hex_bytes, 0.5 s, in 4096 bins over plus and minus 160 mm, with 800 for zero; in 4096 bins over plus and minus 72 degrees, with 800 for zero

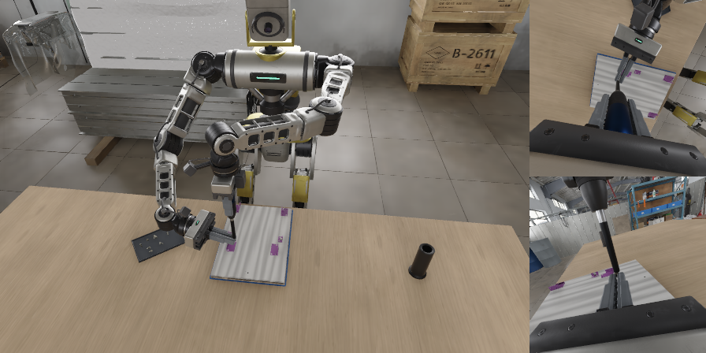R -119 759 644, 95 13 -30, -30 1 -95, 3. L -108 620 639, 0 100 0, 13 0 99, 31. Base. Camera 1590, -2 63 77, 100 3 0

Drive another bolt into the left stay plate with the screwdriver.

8058007FF7FE8007F6F4B80D808819800800800FF3800800800
